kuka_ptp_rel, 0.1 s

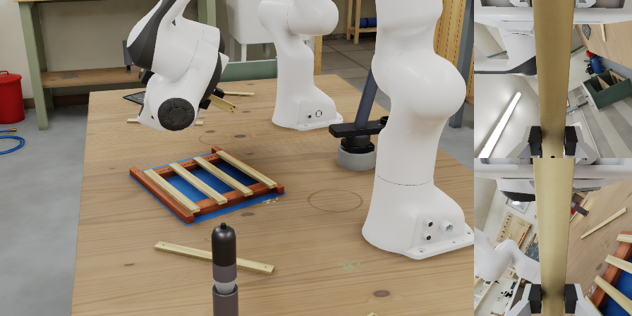R joints 42 9 -17 152 115 84 -102, 391 -12 214, 0 100 0, 50 0 -86, 21. L joints 6 11 14 137 106 77 91, 495 10 274, 0 -100 -1, 50 1 -87, 21. Camera 587 1299 625, -18 -90 -40, -98 21 -2

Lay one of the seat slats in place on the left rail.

R: GRIP(0.5)
L: GRIP(35.6)
